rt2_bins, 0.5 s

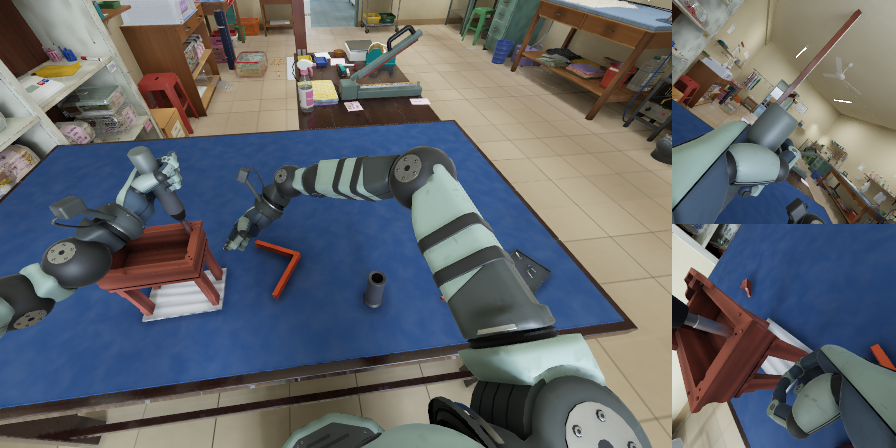R 525 55 896, -67 72 -21, 60 35 -71, 0, tips 15 34 90, 16 43 92, 6 37 56, -8 35 50. L 567 56 1091, 11 -99 12, -99 -12 -8, 0, tips 30 -55 86, 17 -30 60, 4 -30 59, -8 -26 54. Base. Head -23 48. Camera 125 -30 1359, 62 -26 -74, -38 -92 0

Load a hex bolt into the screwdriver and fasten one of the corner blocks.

0 128 128 128 128 128 128 254 128 128 128 128 128 128 128 128 128 128 128 128 128 128 127 128 128 128 255 128 128 128 128 128 128 129 128 128 128 128 128 128 128 128 128 128
